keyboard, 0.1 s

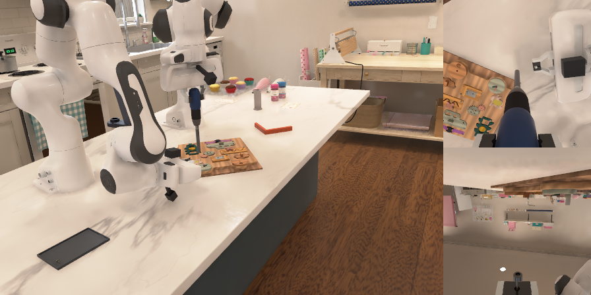R -131 463 1127, 67 15 73, -73 0 68, 2. L -97 268 1165, 0 100 -1, -81 0 -59, 34. Camera 567, -2 35 94, 100 6 0

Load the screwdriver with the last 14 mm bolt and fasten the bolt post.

R> x2 L> x10
